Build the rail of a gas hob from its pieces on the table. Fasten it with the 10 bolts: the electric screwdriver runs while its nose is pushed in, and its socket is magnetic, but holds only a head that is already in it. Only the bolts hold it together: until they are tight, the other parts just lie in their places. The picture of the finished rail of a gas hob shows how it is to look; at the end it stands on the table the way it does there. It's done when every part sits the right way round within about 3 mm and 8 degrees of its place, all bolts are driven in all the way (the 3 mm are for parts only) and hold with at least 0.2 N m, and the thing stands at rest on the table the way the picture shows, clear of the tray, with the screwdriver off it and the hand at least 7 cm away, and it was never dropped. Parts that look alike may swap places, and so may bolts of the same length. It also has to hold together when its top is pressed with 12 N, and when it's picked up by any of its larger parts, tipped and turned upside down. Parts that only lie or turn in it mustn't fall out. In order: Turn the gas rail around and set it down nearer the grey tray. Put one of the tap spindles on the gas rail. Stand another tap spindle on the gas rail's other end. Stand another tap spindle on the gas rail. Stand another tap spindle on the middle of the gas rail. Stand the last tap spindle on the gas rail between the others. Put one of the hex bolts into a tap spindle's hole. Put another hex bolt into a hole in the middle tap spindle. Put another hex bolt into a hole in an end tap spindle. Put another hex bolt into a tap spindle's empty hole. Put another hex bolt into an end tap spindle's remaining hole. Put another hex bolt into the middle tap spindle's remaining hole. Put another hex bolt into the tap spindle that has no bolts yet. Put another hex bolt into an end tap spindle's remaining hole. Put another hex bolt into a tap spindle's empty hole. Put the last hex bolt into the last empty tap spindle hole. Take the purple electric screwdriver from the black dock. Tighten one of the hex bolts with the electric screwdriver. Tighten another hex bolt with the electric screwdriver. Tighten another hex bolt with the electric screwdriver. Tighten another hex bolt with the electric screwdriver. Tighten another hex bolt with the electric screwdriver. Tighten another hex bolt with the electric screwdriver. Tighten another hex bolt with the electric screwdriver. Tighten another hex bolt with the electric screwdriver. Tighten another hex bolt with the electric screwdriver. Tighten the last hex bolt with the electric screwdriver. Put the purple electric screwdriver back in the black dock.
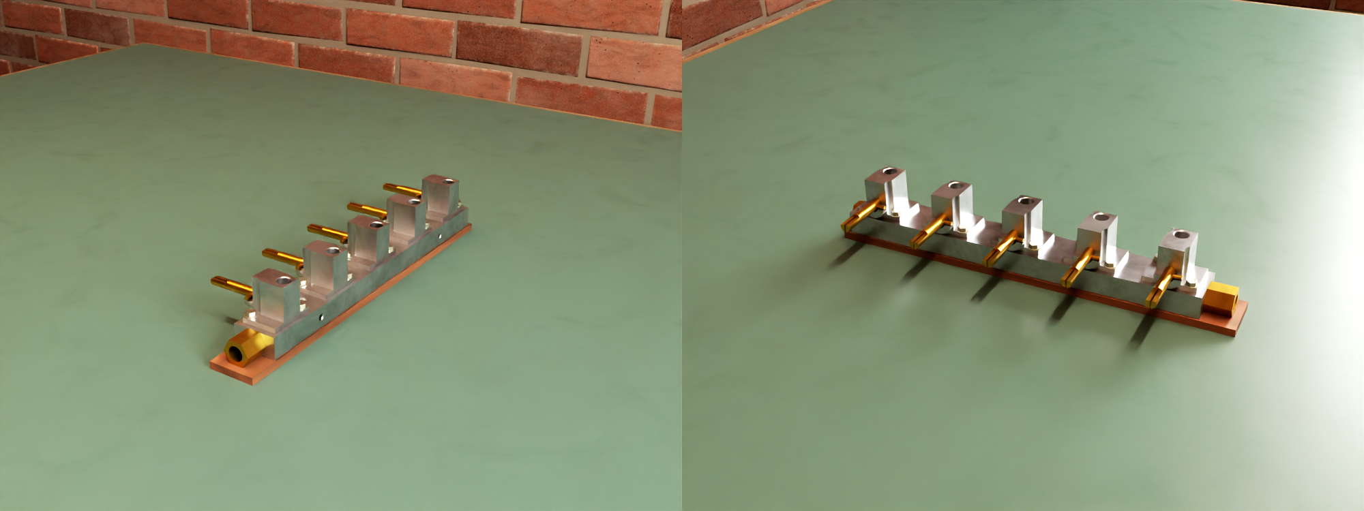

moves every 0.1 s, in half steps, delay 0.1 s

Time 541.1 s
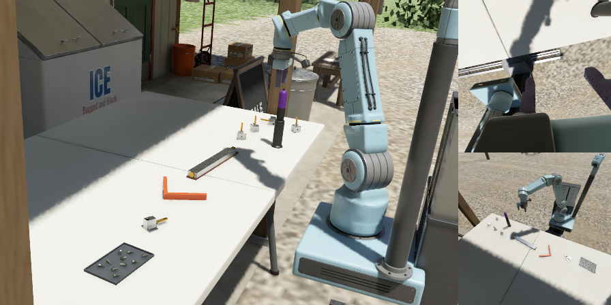C521 R551600683500600500535500594072e588533612

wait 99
R494508500500494500500
R486522499500486500476
R473542500500474500500
R462558499500462500500
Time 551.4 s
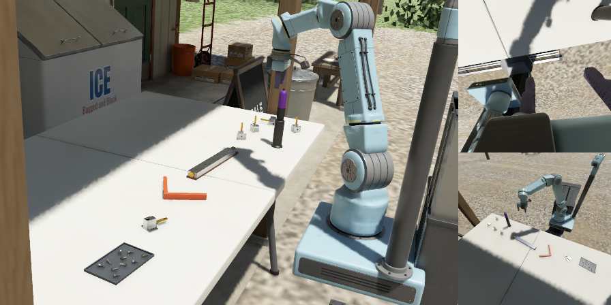C521 R550603683500600500530500595067e587534613

R452572497500454500500
R448578496500450500500
R446580497500450500500
R448576499500450500500
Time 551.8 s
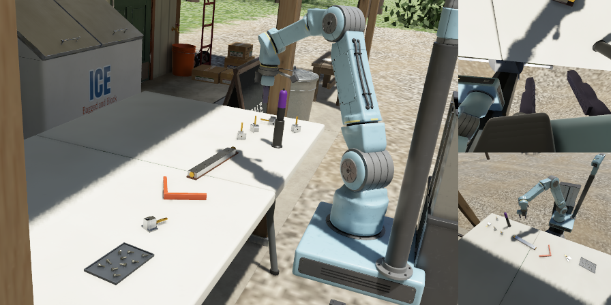C521 R540617683500600499498501600048e582538619

R449574500501452501500
R449572500501454501500
R450572499500454500500
R453570499500456500500
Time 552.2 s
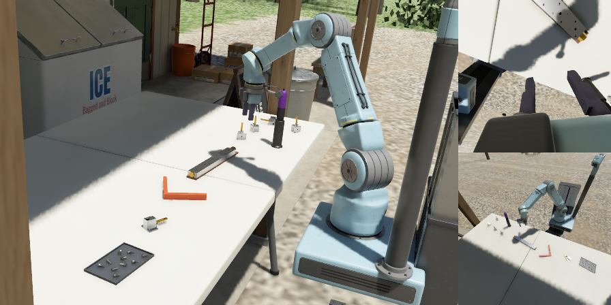C521 R529634683500600500462500593048e576545628

R455568498501456501500
R455566498501456501500
R455564498500458500500
R455562498500460500500
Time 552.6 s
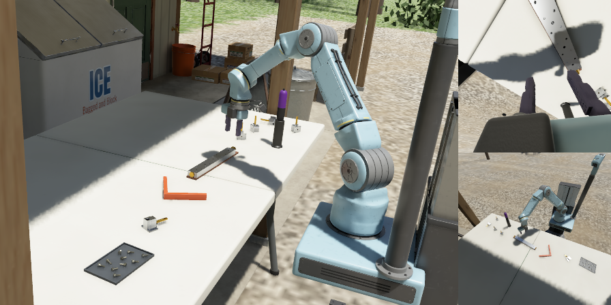C521 R519649682500600500434500575048e569553636

R459558499500462500500
R465554500500466500500
R473546500500474500500
R482538500501484501500
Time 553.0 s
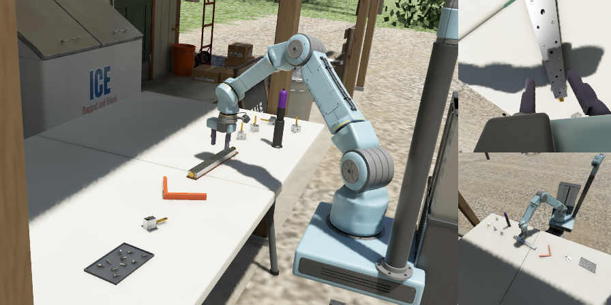C521 R510661682501600500415501553048e563563642

R490528501501492501500
R494522500
R499516499
R500512500
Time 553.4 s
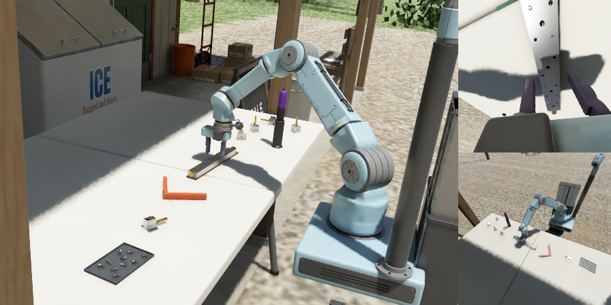C521 R507668682500600500411500546048e560568644

R501506501
R500502500
hold
hold
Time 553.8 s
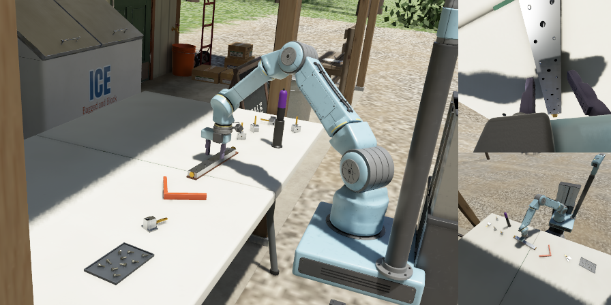C521 R507670682500600500411500546048e559568645

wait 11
R501506501
R500516503
R500520506
R500520503
